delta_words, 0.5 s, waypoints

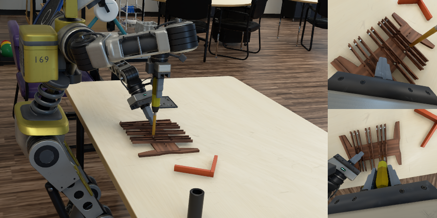R 12 522 1588, 0 100 0, 37 0 -93, 31. L 4 678 1697, 50 77 -40, -62 0 -78, 0. Base. Camera 1481, 2 34 94, 100 -7 0

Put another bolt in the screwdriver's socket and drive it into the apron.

R left 1 down 11 tipaway 0 close 10 L left 1 down 11 near 1 tipaway 0 open 1 B500500500
